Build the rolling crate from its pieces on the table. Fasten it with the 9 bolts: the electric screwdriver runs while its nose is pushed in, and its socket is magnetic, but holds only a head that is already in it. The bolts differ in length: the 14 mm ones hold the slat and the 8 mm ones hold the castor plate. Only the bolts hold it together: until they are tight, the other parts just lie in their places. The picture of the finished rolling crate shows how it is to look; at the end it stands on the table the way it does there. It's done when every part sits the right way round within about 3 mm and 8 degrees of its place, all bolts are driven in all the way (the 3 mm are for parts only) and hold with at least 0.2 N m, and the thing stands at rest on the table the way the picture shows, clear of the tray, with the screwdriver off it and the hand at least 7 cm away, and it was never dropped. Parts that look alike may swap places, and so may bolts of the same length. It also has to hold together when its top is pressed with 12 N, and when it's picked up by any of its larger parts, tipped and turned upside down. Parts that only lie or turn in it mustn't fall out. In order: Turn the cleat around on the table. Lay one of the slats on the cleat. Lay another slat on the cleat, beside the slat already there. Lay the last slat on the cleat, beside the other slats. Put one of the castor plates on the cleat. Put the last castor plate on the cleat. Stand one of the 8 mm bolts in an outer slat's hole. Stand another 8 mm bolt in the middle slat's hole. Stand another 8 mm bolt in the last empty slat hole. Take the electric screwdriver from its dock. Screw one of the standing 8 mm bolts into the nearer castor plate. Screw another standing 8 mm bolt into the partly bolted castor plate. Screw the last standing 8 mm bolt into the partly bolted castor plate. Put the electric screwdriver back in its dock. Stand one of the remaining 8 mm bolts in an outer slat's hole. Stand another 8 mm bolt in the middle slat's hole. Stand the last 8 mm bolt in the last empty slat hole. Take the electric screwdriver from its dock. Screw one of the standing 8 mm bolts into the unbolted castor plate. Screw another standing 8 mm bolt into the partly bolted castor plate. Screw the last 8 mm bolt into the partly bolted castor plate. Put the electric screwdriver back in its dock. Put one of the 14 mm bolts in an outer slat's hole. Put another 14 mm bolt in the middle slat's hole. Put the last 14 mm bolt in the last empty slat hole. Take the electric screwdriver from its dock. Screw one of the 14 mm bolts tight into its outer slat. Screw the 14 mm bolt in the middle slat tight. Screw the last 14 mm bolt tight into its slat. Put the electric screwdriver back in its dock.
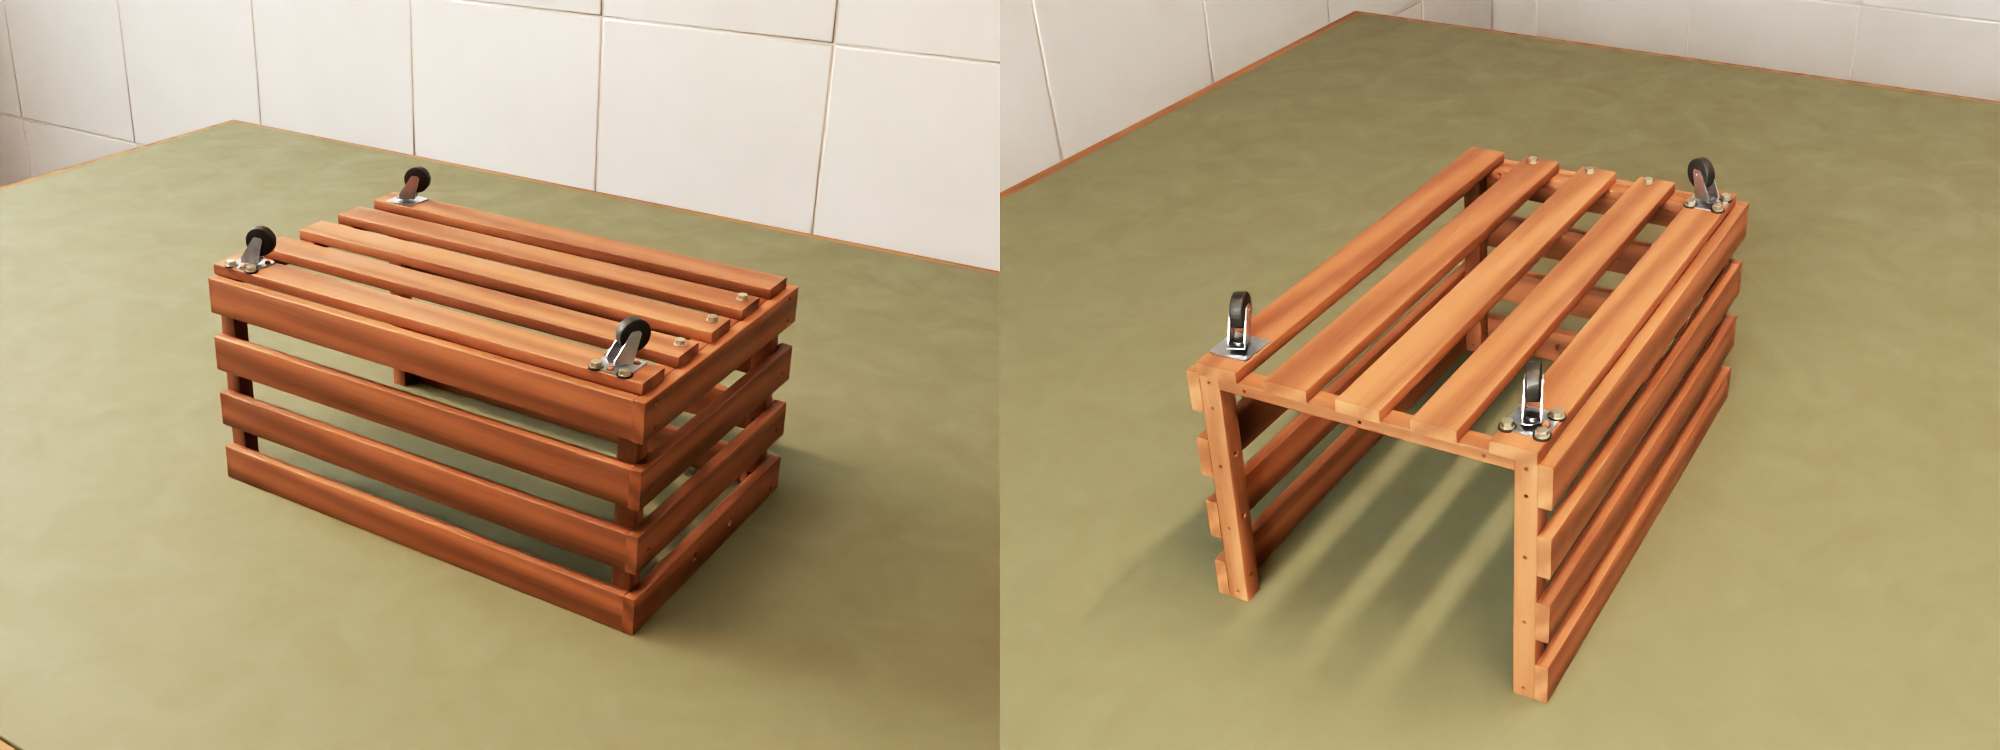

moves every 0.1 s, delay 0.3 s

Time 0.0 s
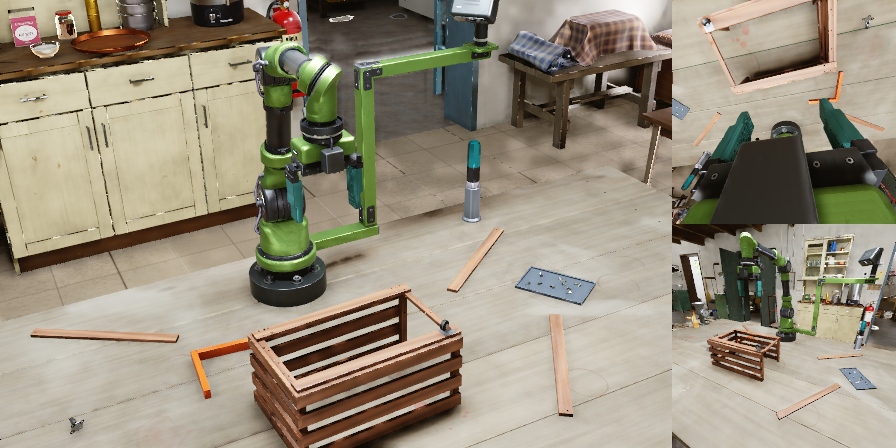C527 R489658563500600500409500458094e467616636

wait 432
R500501499500501500500
R502504497500504500500
R503508494500509500496
R506514487500516500500
R508520481500523500487
R510525476500529500500
R511528473500532500488
R511528472500533500500
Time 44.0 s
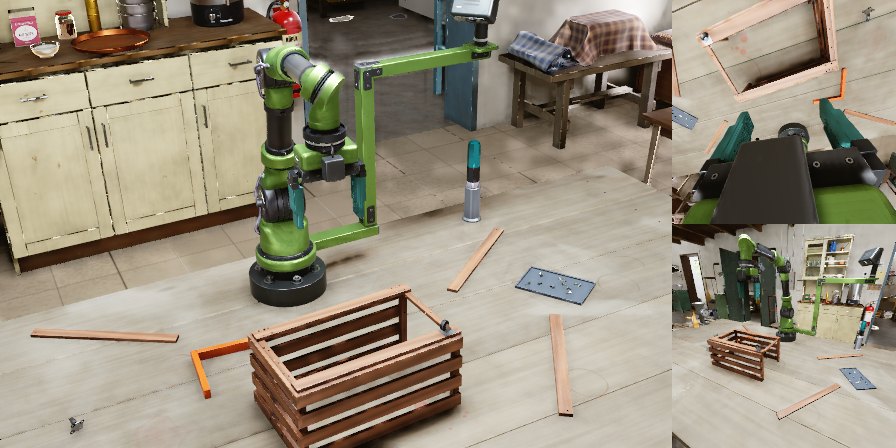C527 R491663559500600501403500475084e469617631

R510527473499533500489
R510527473499533500500
R511527472499533500492
R512527473500533500500
R512527474500533500500
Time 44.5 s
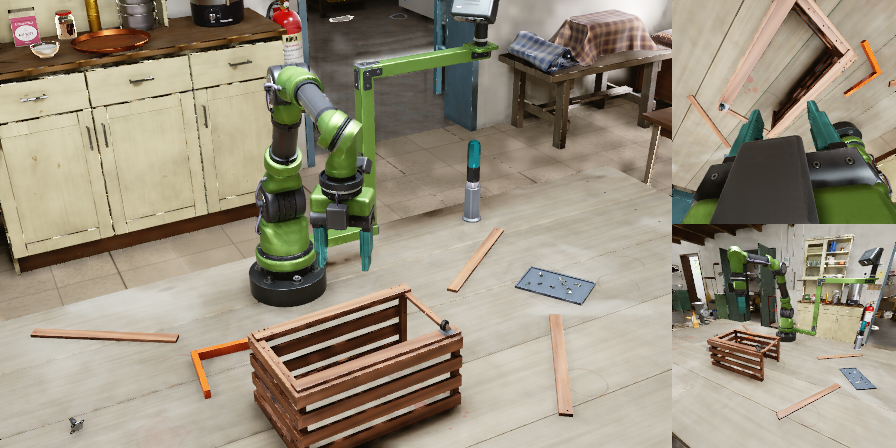C527 R497678545499600501406499535058e475623617

R512525477499530499500
R510521481499525500500
R507515486499518500500
R504509492499511500503
R501504496
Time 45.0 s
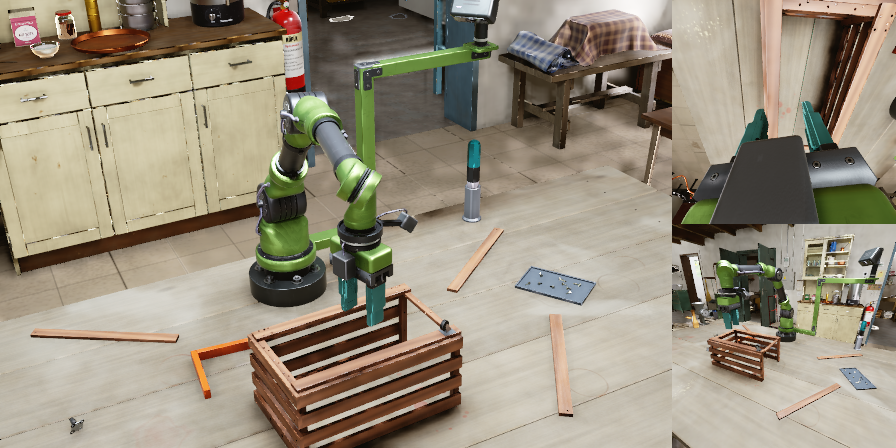C527 R504692531500600501441499581050e483632604

hold
R500500500500500499500
R500499500500500499495
R500499500500500500500
hold
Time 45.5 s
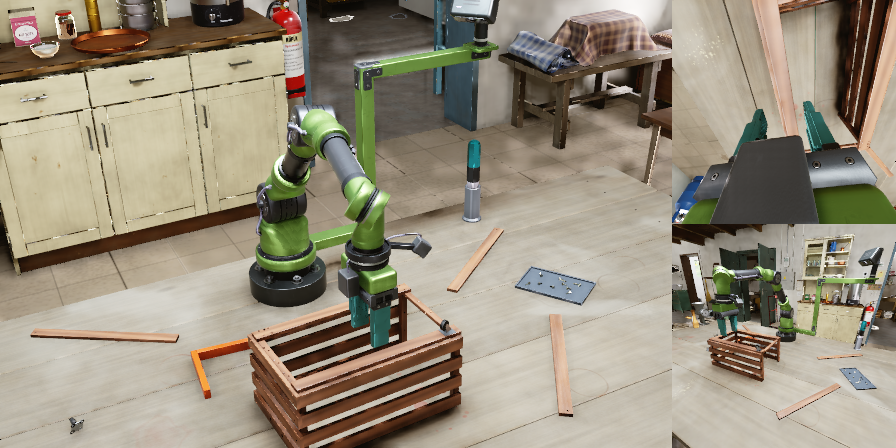C527 R505696528499600500453499588053e484634603

hold
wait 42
R499504500
R499508500
R498515499
R498523498
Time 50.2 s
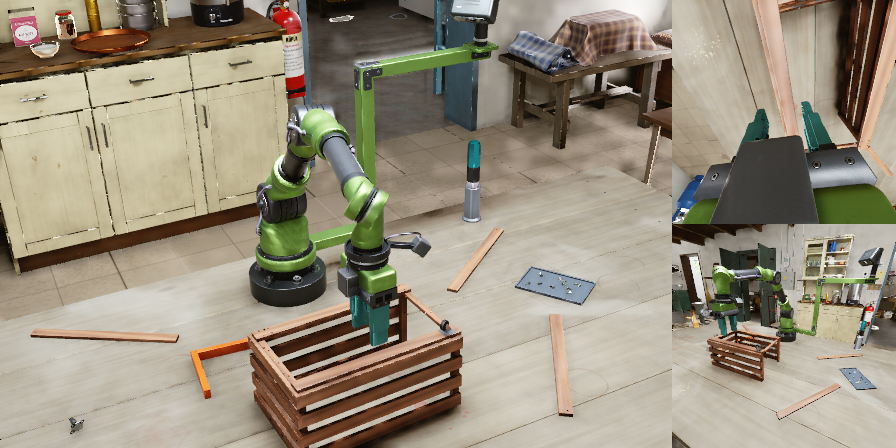C527 R505696528500600500453500588048e484634603

R499527499
R501527500
R501523501
R500519501
R500513501
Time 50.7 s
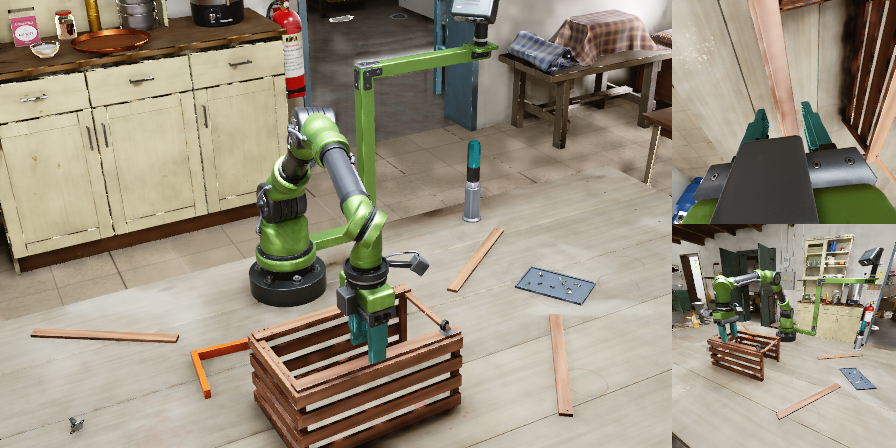C527 R504707528500600501453499588048e485636601

R500508501
R500504500
hold
hold
R500500501500500500460
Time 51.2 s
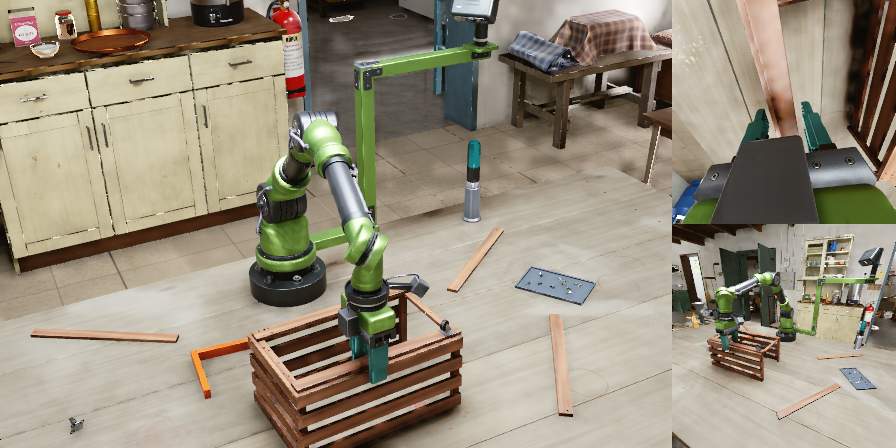C527 R504714528500600500453499588048e485636600

R500500500500500500460
R500500500500500500460
R500500500
R500500500500500500460
hold
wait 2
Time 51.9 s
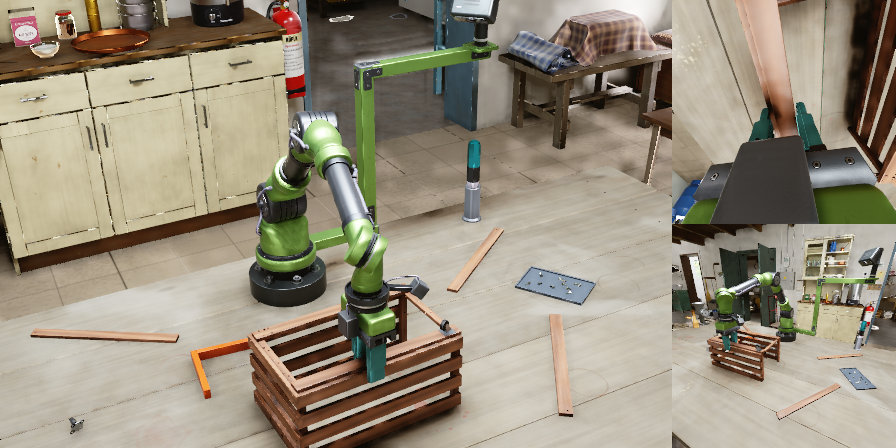C527 R505715528500600500453500588031e485636600

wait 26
R500499500
R500498500
R500495500
R500490500
R499485501
R499480500
R499480500
R500483502501497501500
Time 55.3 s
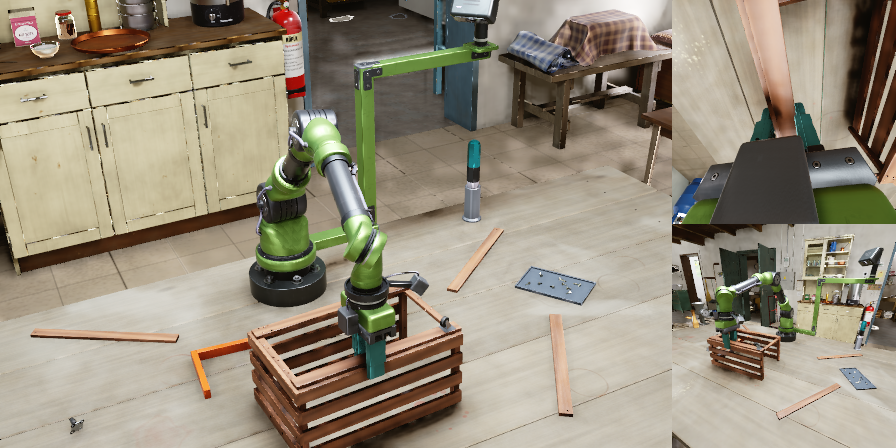C527 R504711528500600500453500588031e485635601

R500487504501493501500
R501492507501489501500
R501496510501486500500
R501497512502484501500
R500498513502483501500
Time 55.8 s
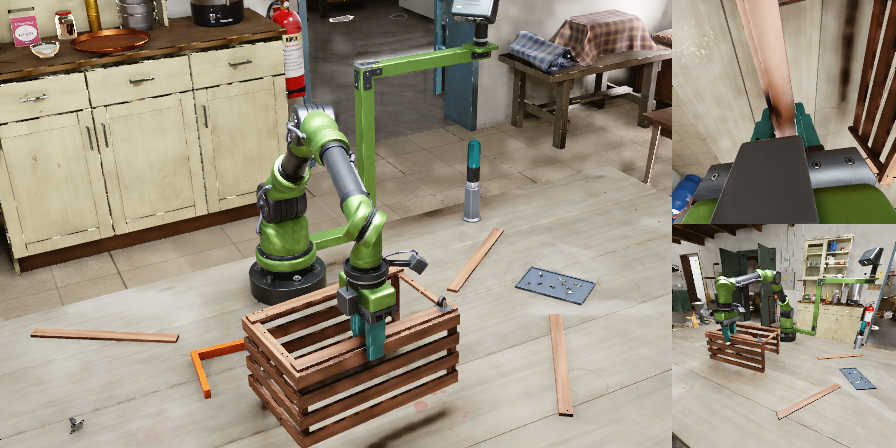C527 R504704529500600500445500583031e484633603

R501500514501483501500
R500500514501483501500
R500499513502483501500
R500499512501482501500
R500500512501482501500
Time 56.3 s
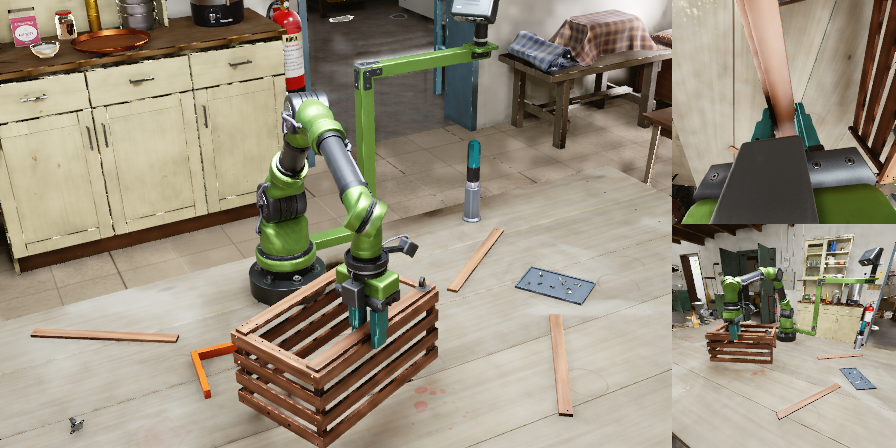C527 R505704536500600500421500561031e481629608

R500499513501483501500
R500499513501483502500
R501499513501483502500
R501499514501483501500
R500499513500483501500
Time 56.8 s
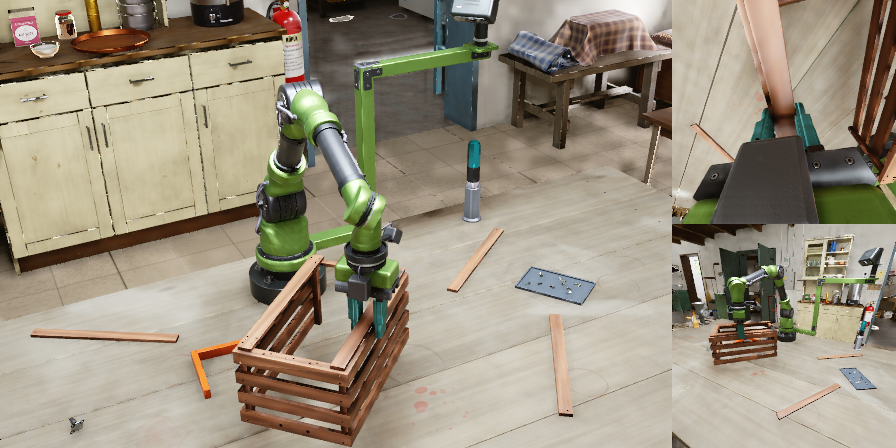C527 R505704543500600501405500530031e479626613

R501499512500482502500
R501499511500482502500
R501499511500483501500
R501498510500483501500
R501498511500483502500
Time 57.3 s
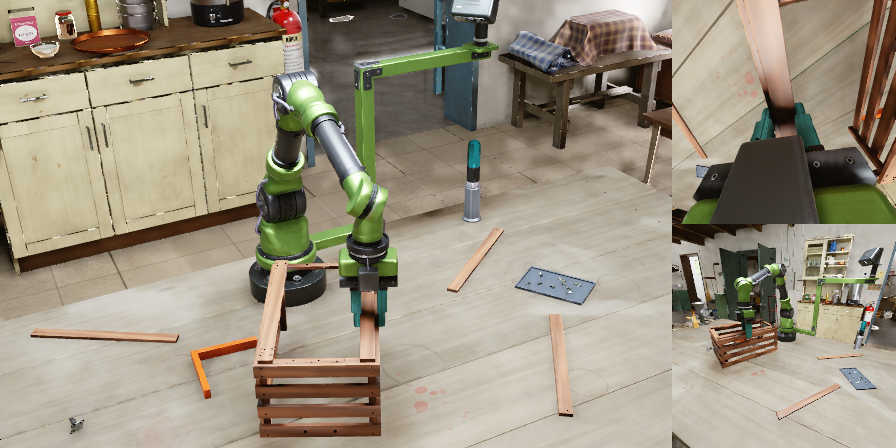C527 R506704550499600501400499496031e476623618

R500499512500482502500
R499499513500482501500
R500499512500483501500
R500499512500483502500
R500500512499483502500
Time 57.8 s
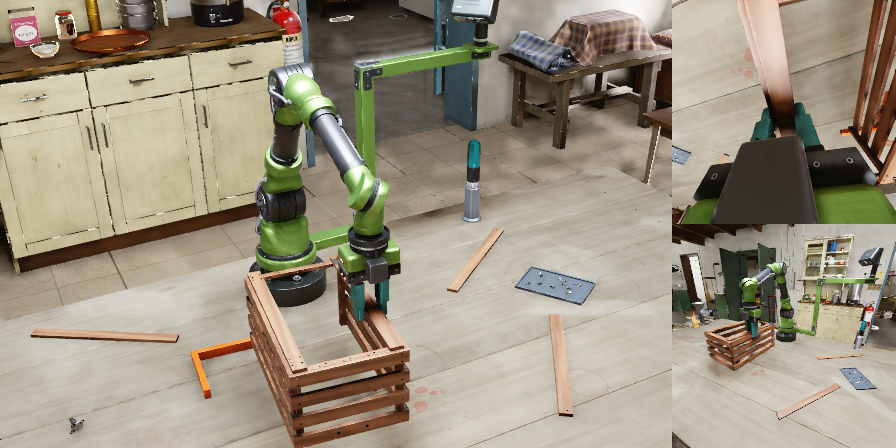C527 R506704556500600501408500462031e474621622

R500499512499483501500
R500498511499482501500
R500498512500482501500
R501499512499483501500
R501499511499483501500
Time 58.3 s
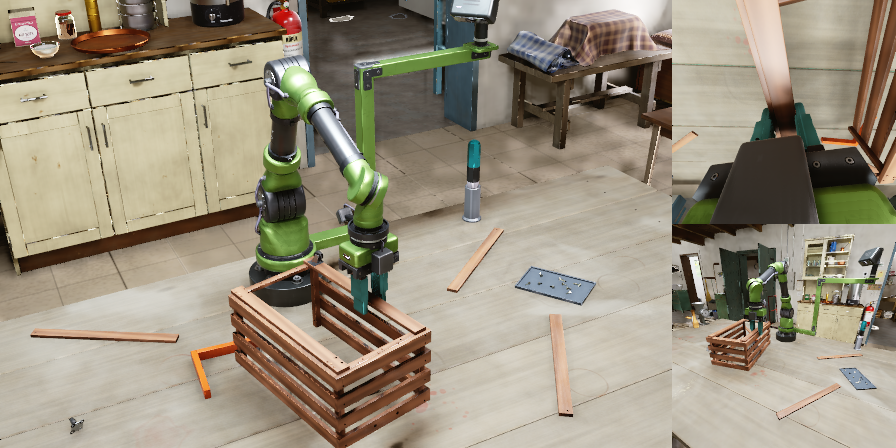C527 R506704563499600500426500433031e472619627

R500499511499482501500
R500499511499482501500
R501499511499483501500
R501499512499483501500
R500498512499483501500
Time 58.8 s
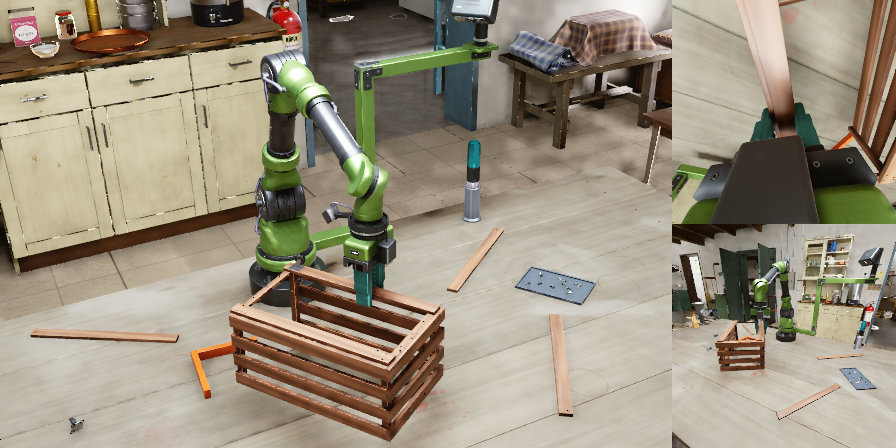C527 R507705569499600500453500412031e471617631

R500498512498483501500
R501498512498483500500
R501499512499482500500
R501500512499483500500
R500501510499486500500
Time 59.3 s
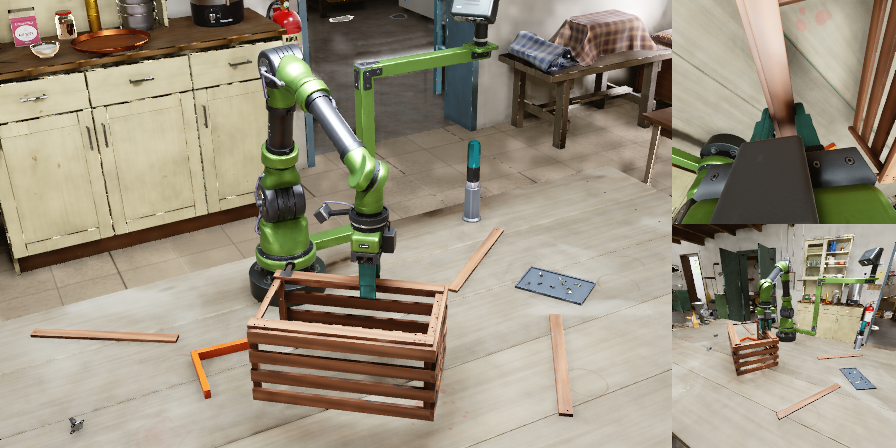C527 R507705576499600500485500401031e469616637

R500504508499489500500
R500508505499492500500
R500512503498496500500
R500514501498499500500
R499512500
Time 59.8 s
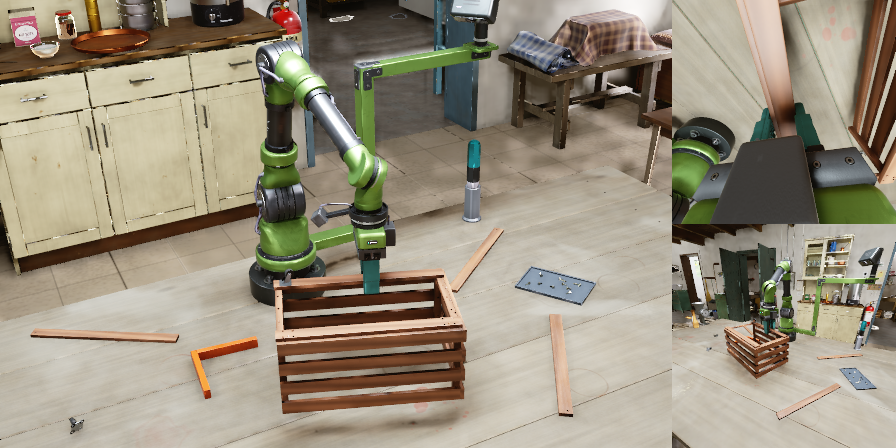C527 R507707581500600500511500401031e469616639

R499509500
R499506499499500500500
R499504499
R500502499
R500500500
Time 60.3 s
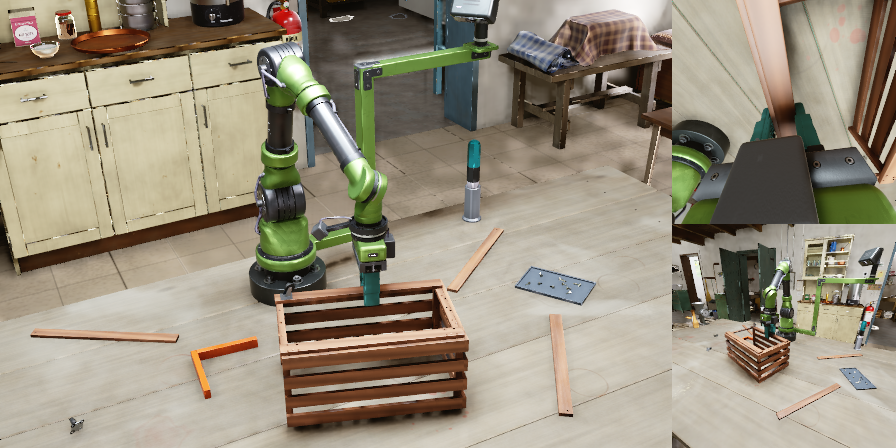C527 R507714581499600500512500401031e470616637

hold
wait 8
R500499500499499500517
R500501500500499500500
hold
hold
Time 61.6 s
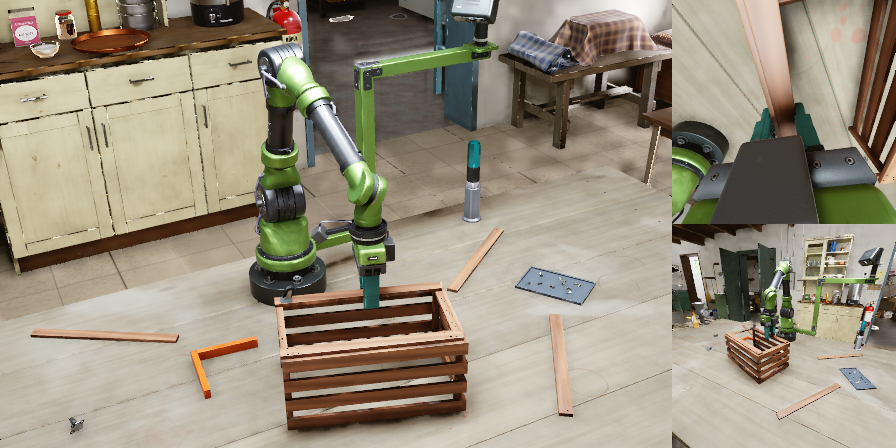C527 R507715581500600500513500401031e470616637

hold
hold
R500500500
hold
hold
hold
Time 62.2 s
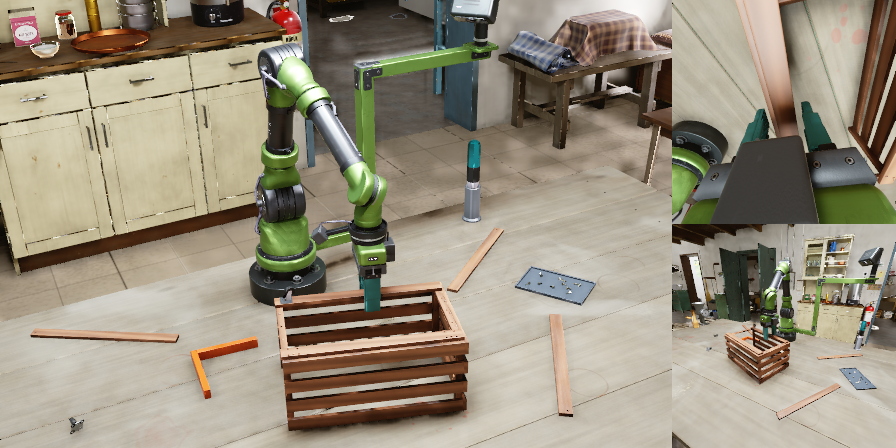C527 R507715581500600500513500401048e470616636

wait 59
R500499500
R500496500
R500491499
R500486499
R500481500
R501478501
R505479504500498500500
R513483510500496500500
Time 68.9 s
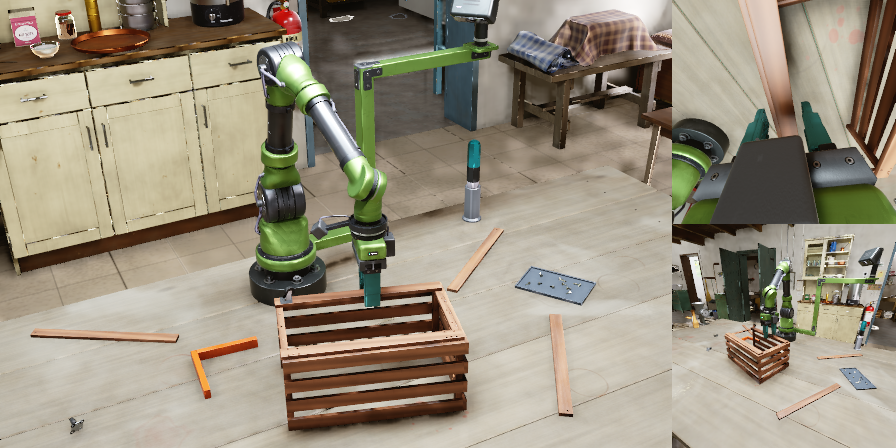C527 R507710581500600500513500401048e469616639

R521488517501494500500
R529492524500491500500
R533497529500489500500
R533501532500489500500
R531505533501489500503
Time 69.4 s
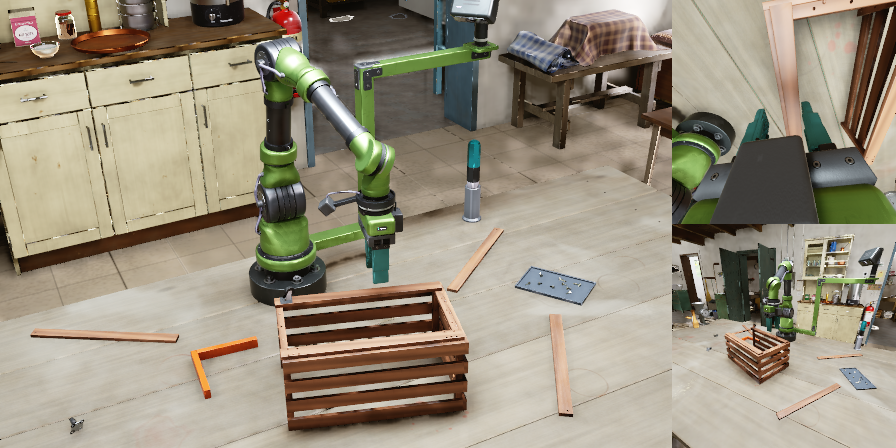C527 R513701587500600500520500402048e468615644

R529510535501489500500
R526512537500490500500
R523513537500490499495
R521513536500489499494
R519513538500489500500
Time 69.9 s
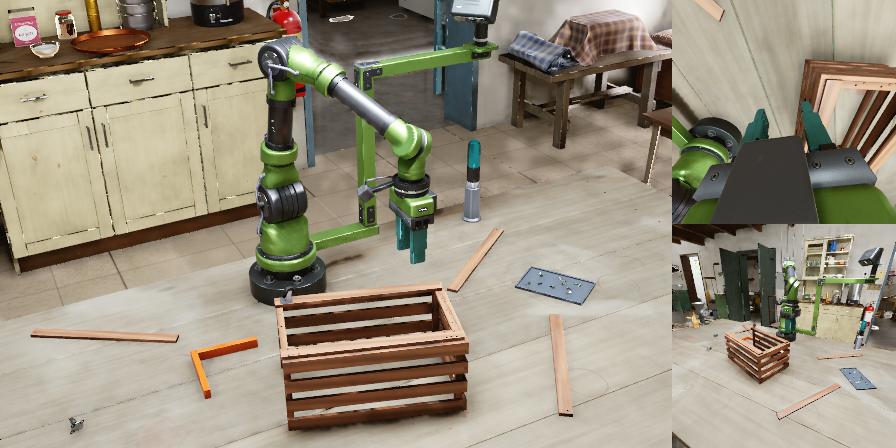C527 R530703605499600500540500408051e471615644

R518512540500490500504
R518512542501490500500
R519512542501489500500
R521513540500489500500
R522514537500489499500
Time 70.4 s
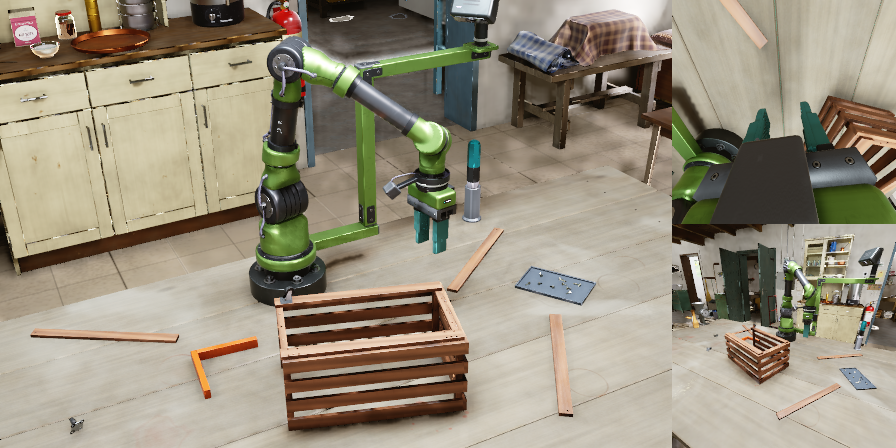C527 R541710626499600499557500418045e475616642

R522513535501490499503
R523513534501490500500
R524513533500490500495
R525512533500490499500
R525512534500489499500
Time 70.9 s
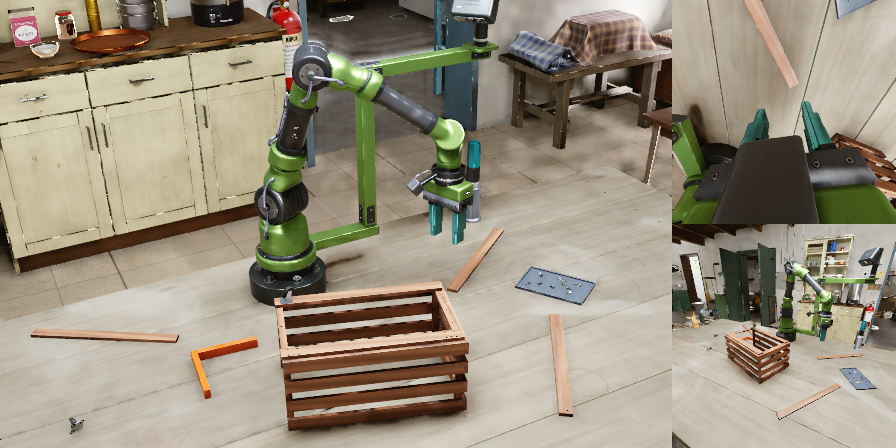C527 R552717647499600500572500431048e489620637

R523512534500490500500
R521511531500491500500
R518509526501492499500
R513507517501495499500e517512501
R509504510500497500500
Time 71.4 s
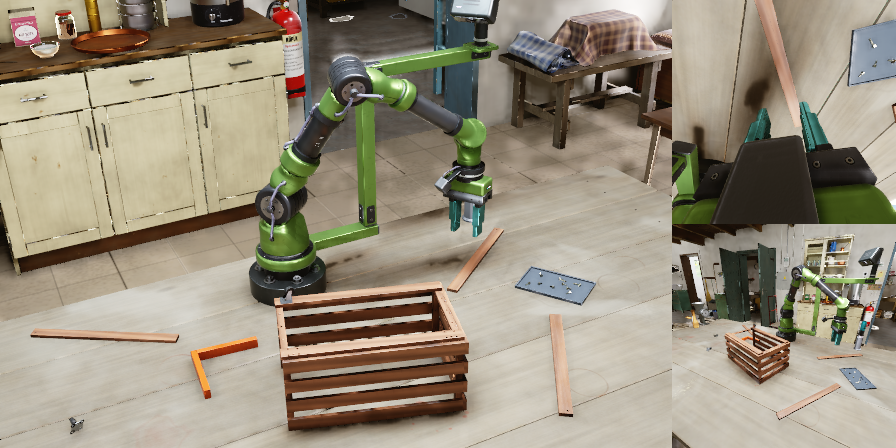C527 R565724666499600499584500446043e506628638

hold
hold
hold
hold
hold
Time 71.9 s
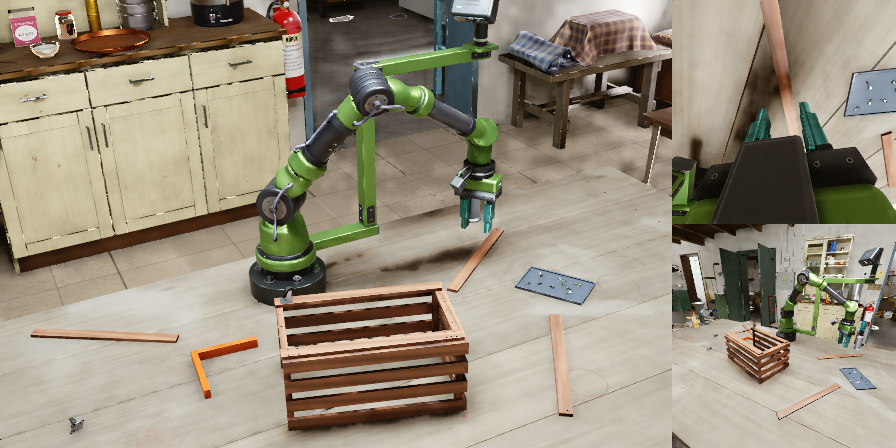C527 R570727672499600499588500452043e511632639

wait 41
R500502500
R501505500
R501510500
R502517500
R502522500
R500526499
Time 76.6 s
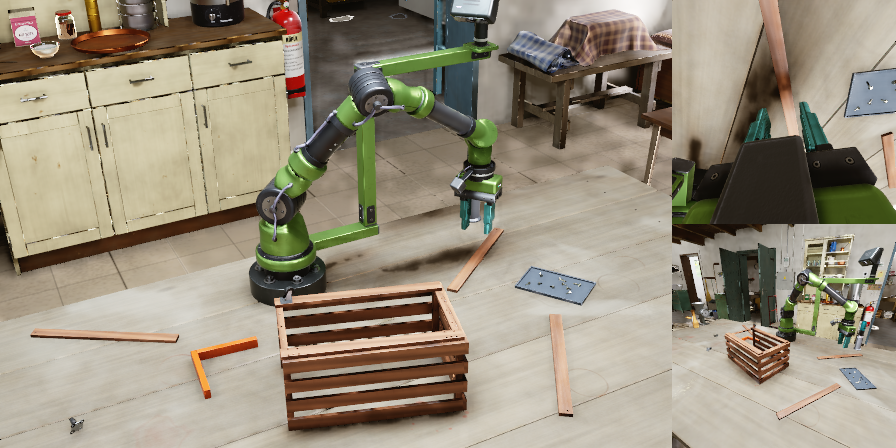C527 R571728672500600499588500452043e512633639

R500526499
R501523500
R501518500
R501514499
R500510499
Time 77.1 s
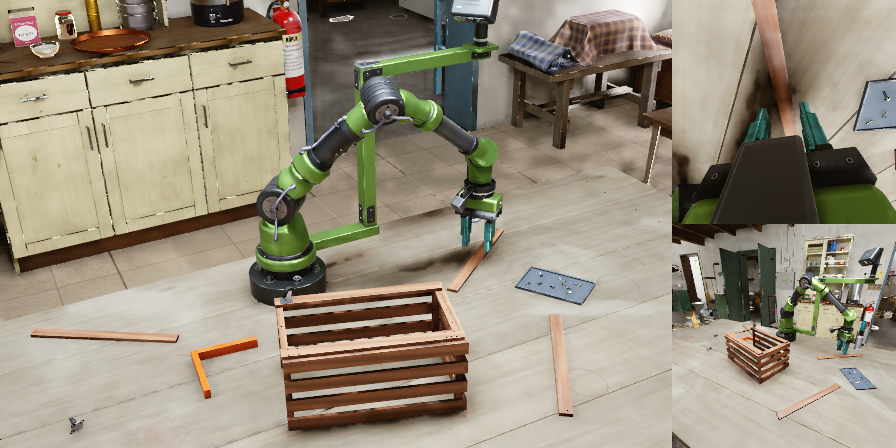C527 R571741672499600499588500452043e518639639

R500506499
R500503500
hold
hold
R500501500500500500460
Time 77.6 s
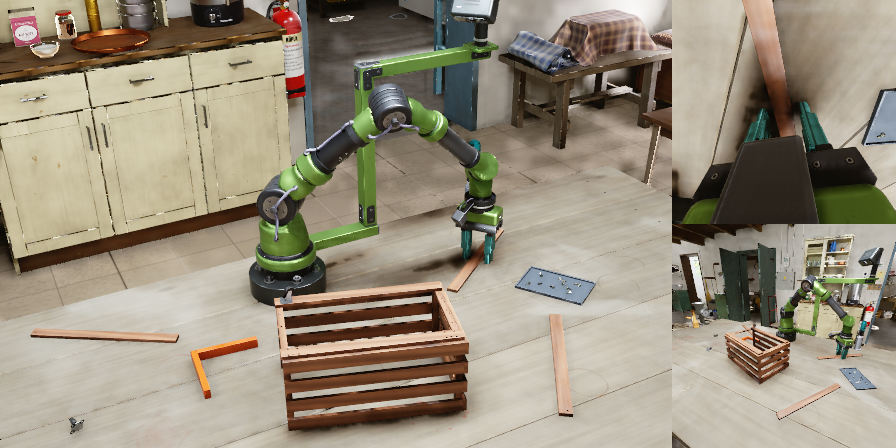C527 R571747672500600499588500452042e520641639

R500501500500500500460
R500501500500500500460
R500501500500500500460
hold
hold
hold
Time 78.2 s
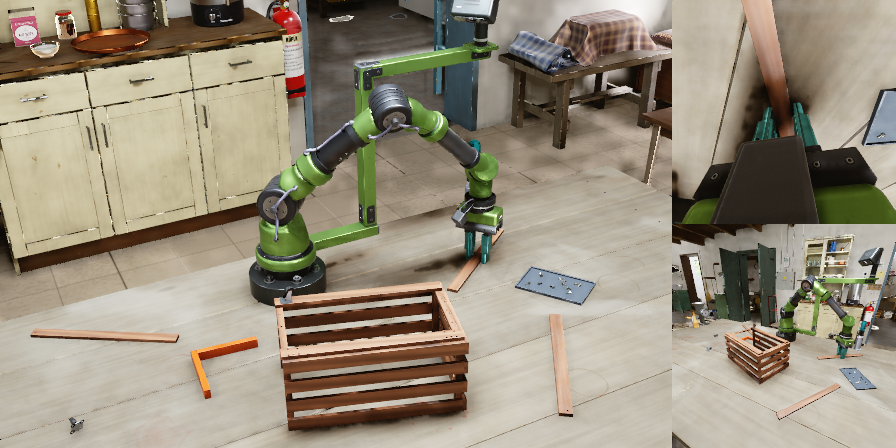C527 R571747672500600499588500452023e520641639

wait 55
R500499500
R500496500
R500493500
R499490500
R499488499
R496486494500502500500
R492485486500503500500
R487482478500505500500
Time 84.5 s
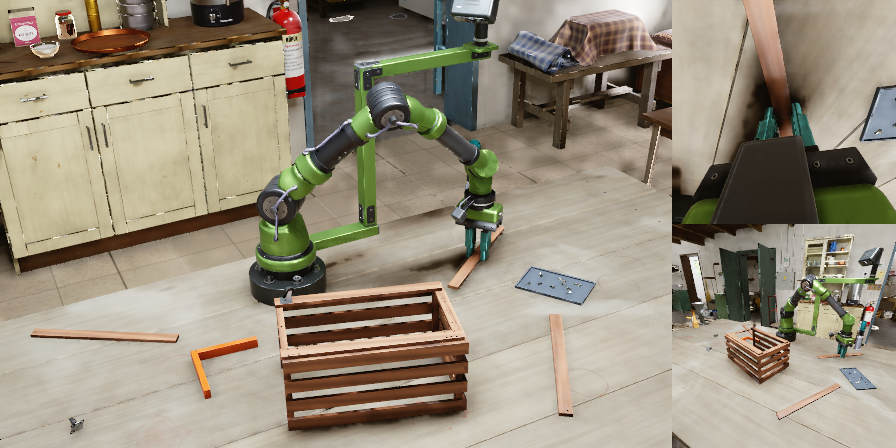C527 R571743672500600499588500452023e518639639

R483478471500507500500
R482475466500508501500
R481476465500507501500
R481476465500507500500
R481476464500508500500
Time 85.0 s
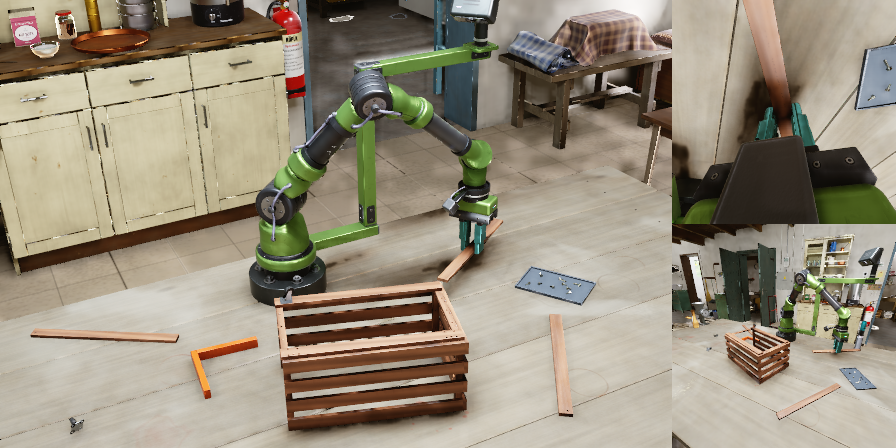C527 R565733661500600500583500444023e506629634

R481477465500508501500
R481478467500508501500
R481478467500508501500
R481478466500508500500
R482477465500508500500
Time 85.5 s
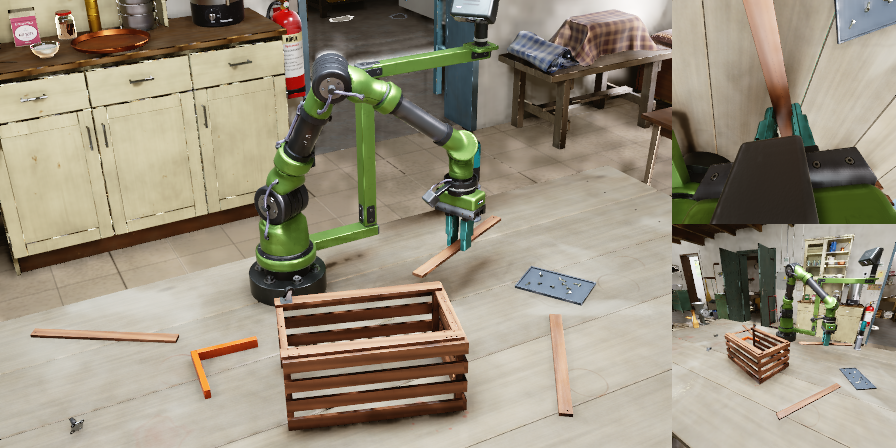C527 R555720642500600500574500433023e488620634

R482477465499508501500
R481478465499508501500
R480480464500508500500
R478484463500508500500
R477490462500509500500
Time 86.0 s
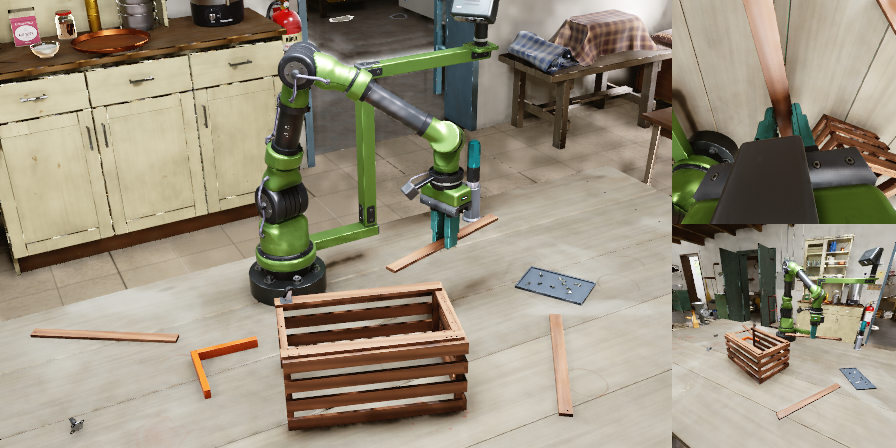C527 R545708623499600500563500422023e476616639

R477494462500509501500
R478497461500509501500
R478498460499509500500
R478499459499509500500
R479498459500509500500
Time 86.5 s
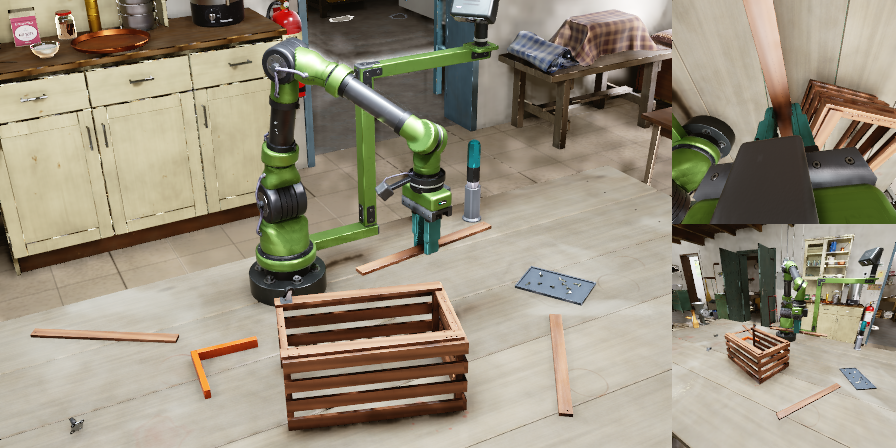C527 R533701602499600501550501413023e472616640

R481497459500509500500
R481497460499509500500
R479498461500509500500
R477498461500509500500
R475499462500509500500
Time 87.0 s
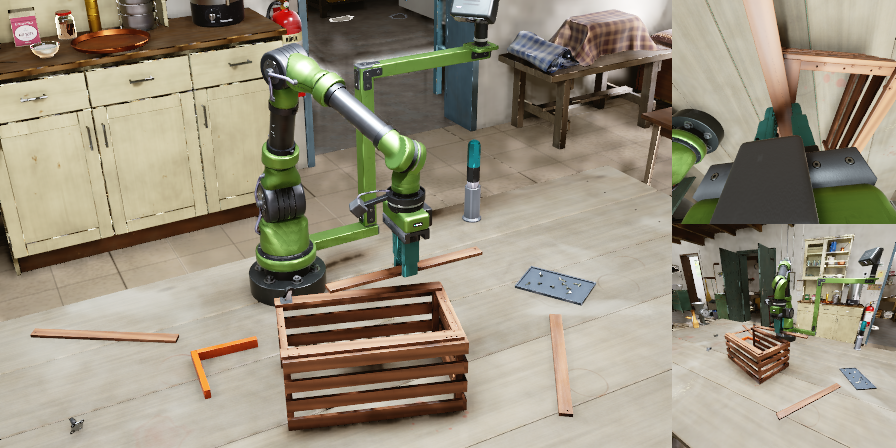C527 R522700580500600501534501406023e472617632

R476500464499508500500
R479501465499508501500
R483505470500507501500
R488509478500505500500
R493513487
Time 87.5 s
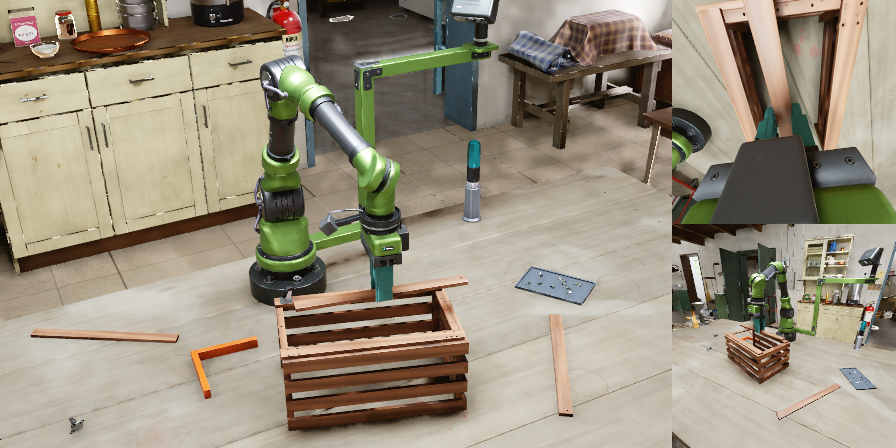C527 R509700559500600500518500402023e471620622

R496515495499501500500
R499515499
R500510500
R500505500
hold
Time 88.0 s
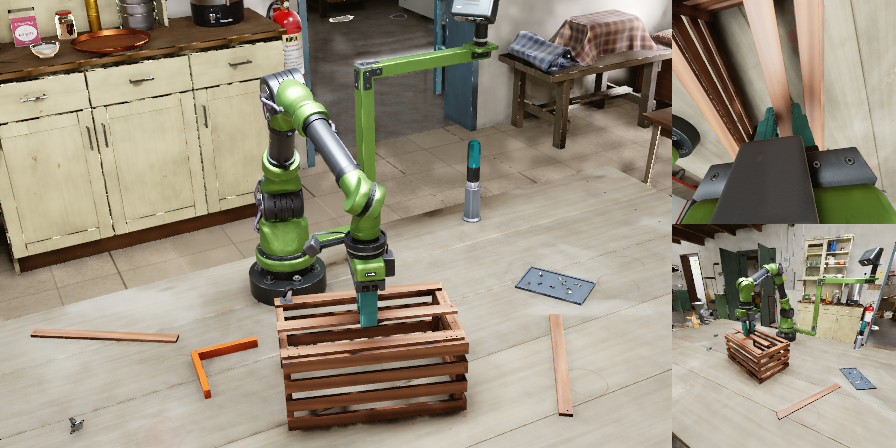C527 R505706551499600500512500401023e472623616

hold
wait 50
R501501500
R501503499
R502505499
R502505499499500499500
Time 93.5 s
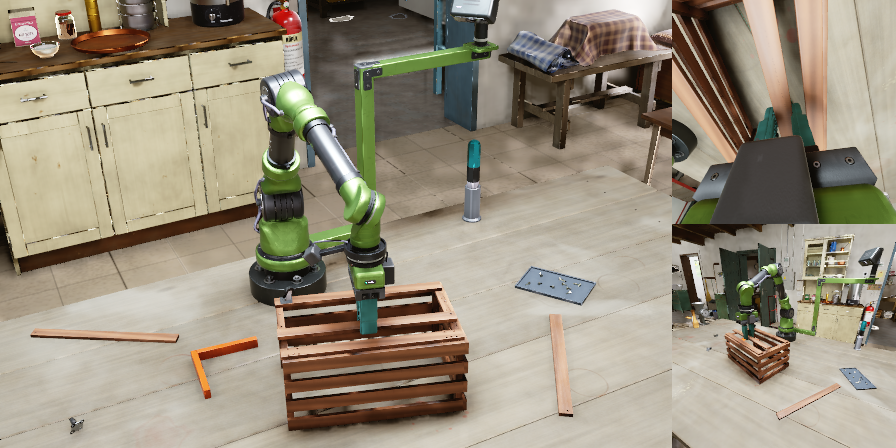C527 R505708551499600500512500401023e472623616

R502505500
R501504500
R501503500
R501503500
hold
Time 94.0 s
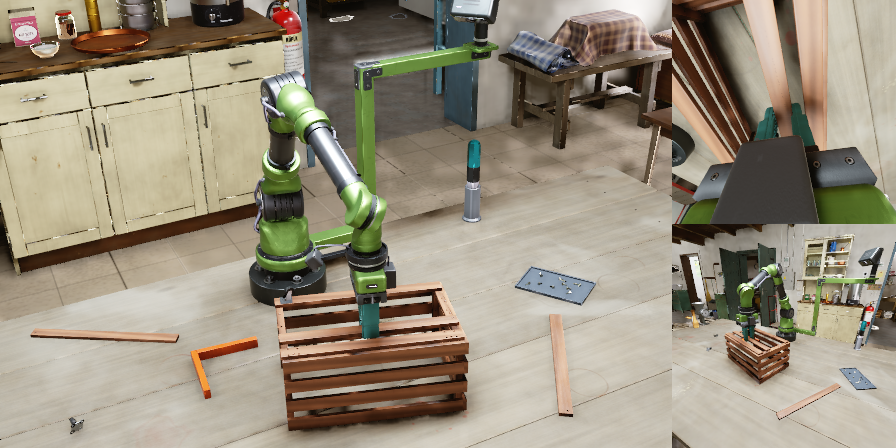C527 R505710550500600499512499401023e472624615

R501504500
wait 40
R501502500
R501501499
R501500499
R502498499
hold
R500500500
hold
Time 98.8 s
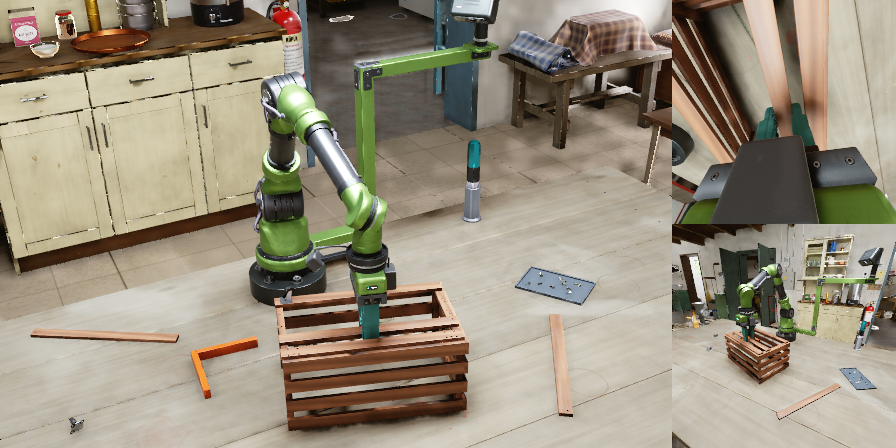C527 R506710550500600500512500401023e472624614

R499502501
R499503501
hold
R500503500
hold
hold
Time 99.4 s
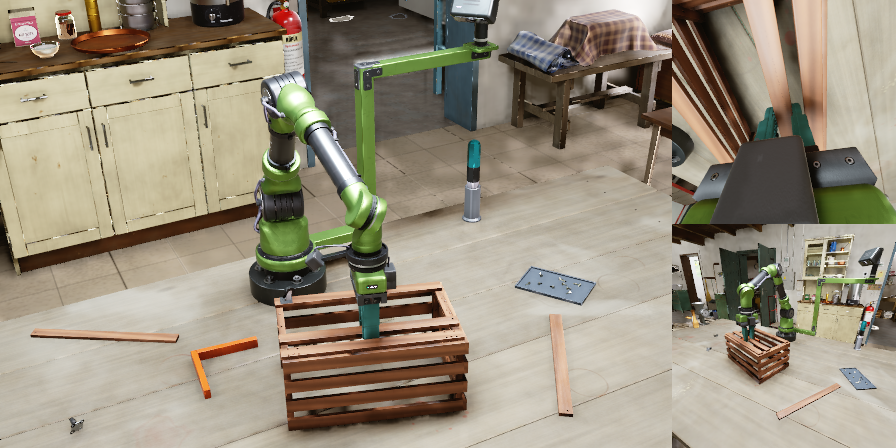C527 R505710550500600499512499401023e472624615

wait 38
R500502499500500500515
R500502499500500500507
hold
hold
R500501500
hold
hold
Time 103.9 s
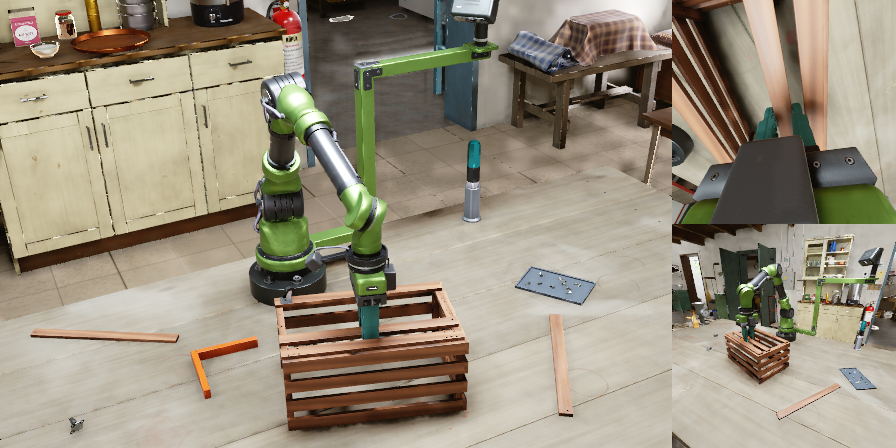C527 R505711550500600500512500401030e472624614

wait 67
R500499500
R500498501
R499495501
R499493501
R498491501500501500500
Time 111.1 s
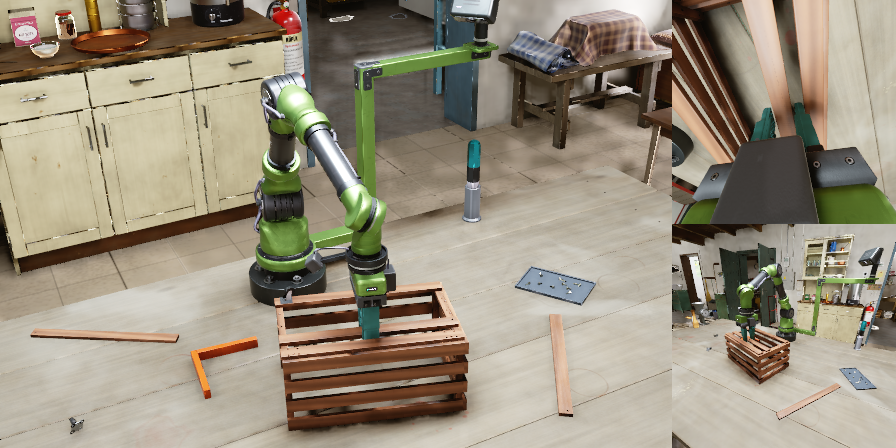C527 R505711550500600499512499401030e472624615

R497489501500502500500
R491487503500506500500
R484487507500513500500
R474487511500520500500
R465486515500526500504
